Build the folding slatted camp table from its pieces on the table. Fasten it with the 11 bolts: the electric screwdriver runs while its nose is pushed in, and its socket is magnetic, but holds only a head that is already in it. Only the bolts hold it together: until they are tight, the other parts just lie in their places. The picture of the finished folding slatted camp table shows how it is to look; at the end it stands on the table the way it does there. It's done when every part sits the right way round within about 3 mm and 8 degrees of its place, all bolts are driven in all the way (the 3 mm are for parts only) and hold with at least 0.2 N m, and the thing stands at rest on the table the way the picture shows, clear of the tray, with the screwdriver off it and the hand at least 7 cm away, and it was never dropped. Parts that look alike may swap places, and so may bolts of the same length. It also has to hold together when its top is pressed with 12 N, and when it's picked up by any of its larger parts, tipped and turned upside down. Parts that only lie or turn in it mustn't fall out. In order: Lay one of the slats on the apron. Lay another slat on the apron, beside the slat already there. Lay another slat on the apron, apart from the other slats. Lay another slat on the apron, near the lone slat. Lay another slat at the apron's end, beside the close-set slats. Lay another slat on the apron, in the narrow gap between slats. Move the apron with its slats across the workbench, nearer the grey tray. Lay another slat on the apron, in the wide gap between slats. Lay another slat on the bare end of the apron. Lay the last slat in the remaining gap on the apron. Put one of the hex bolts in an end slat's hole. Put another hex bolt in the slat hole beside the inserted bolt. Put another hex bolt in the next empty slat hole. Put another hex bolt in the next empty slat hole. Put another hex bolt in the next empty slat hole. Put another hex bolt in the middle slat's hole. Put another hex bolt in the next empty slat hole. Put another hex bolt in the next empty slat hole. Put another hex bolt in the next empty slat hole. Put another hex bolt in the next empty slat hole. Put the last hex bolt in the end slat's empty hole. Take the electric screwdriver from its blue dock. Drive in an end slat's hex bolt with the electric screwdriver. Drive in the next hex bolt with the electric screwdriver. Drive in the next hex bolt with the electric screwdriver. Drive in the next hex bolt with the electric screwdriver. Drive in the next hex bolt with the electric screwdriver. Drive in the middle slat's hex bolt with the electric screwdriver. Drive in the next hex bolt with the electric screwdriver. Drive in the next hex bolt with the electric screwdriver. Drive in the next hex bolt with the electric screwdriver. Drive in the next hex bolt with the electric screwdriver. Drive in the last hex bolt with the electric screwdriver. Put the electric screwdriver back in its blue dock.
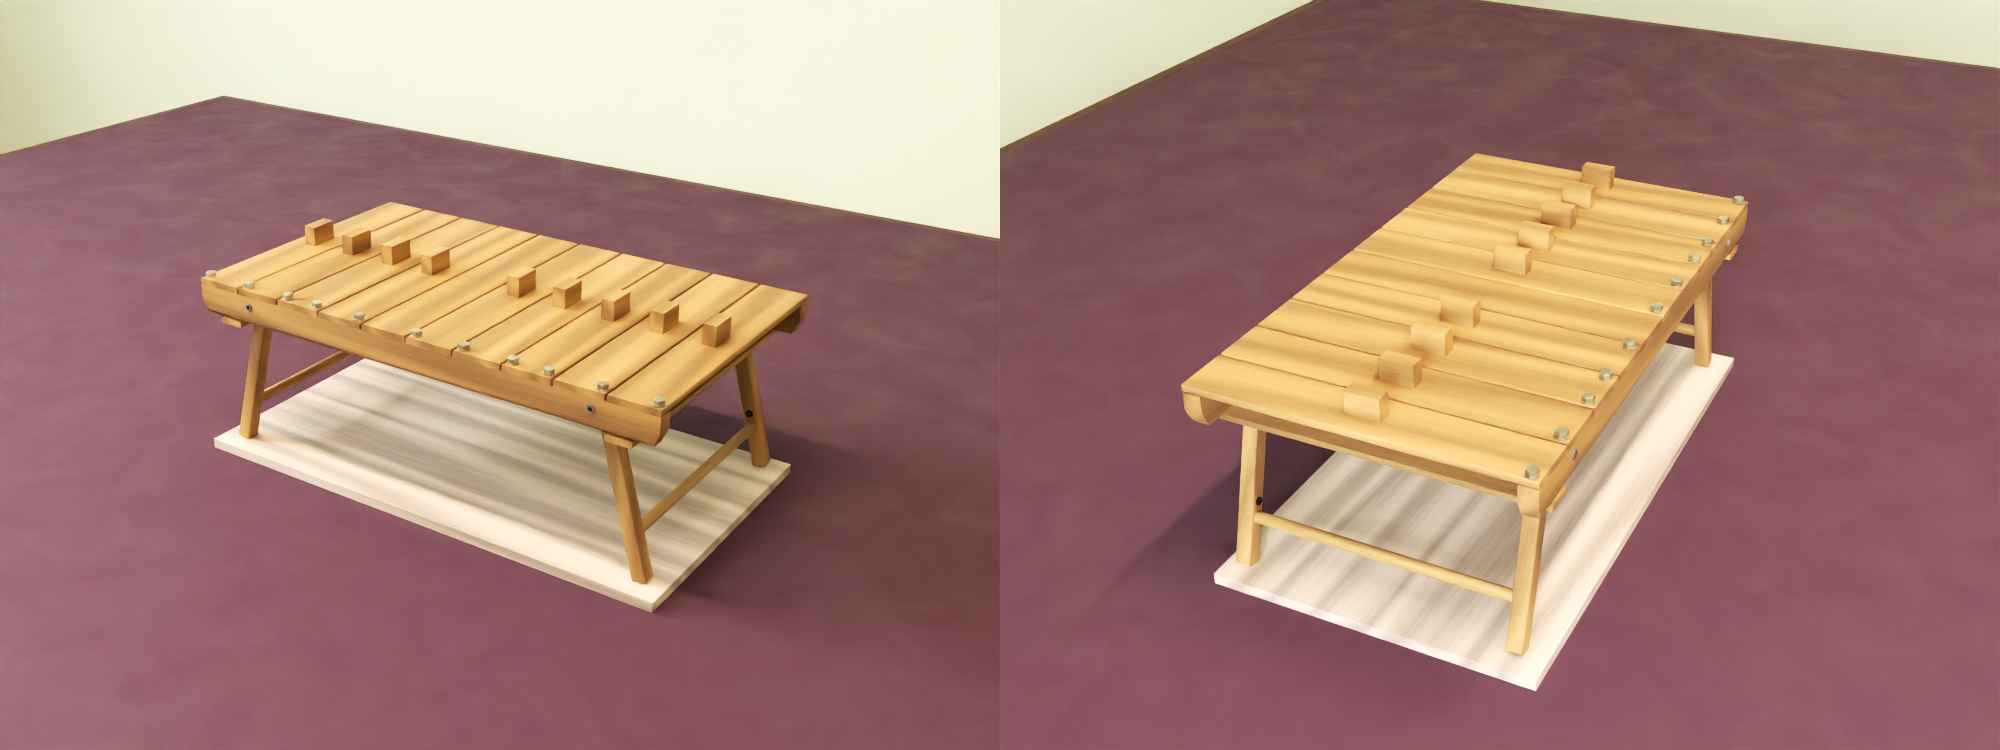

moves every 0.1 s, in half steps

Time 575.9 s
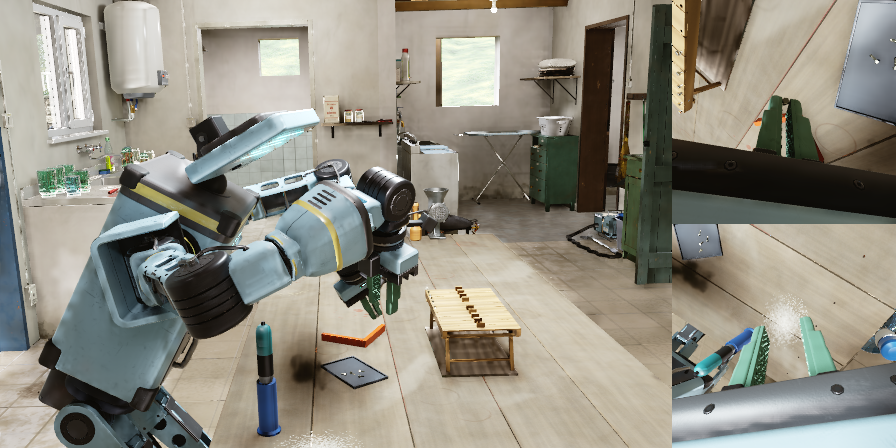C512 R518591514499594533565526429032e455567461 L522631619537586535418548468006e496557672

L552458516465462467500e485482549
L550470515462462468500
L550480515461464470500
L551488514460464472500
L551494514458462473500
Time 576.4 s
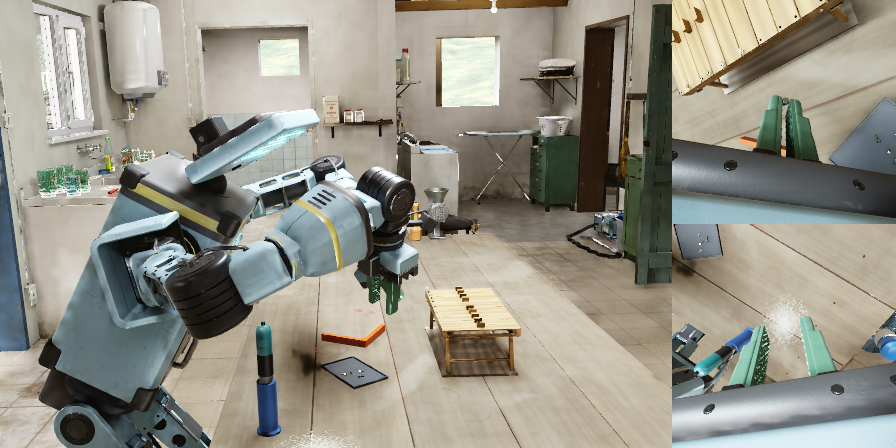C512 R518591514499594533565526429032e455567461 L536624623552583520453547426006e493557685

L550498515457464475500
L550498515456466476500
L551498514456466476500
L547504514457468479500e492532531
Re500498500 L537518511461474484500
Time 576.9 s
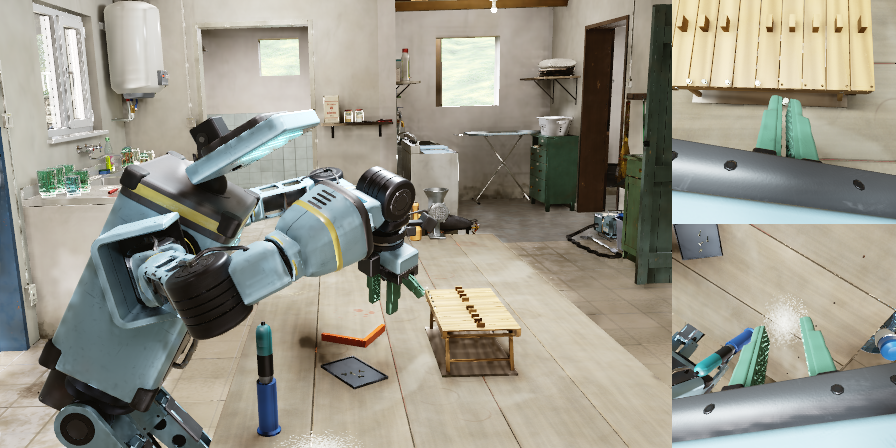C512 R518591514499594533565526429032e456568461 L550624627565576505490516402006e491566696

L527528509472482489500
L518532504484490492500
L508542502492494498500
L504530500
L500522500498500499500
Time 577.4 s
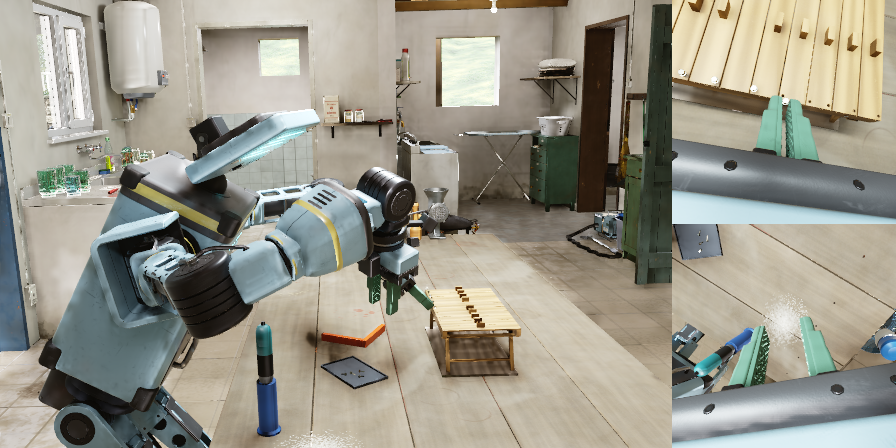C512 R518591514499594533565526429032e455567461 L554632628569572501500501400006e490573698

L499510502
hold
hold
hold
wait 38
L503500499
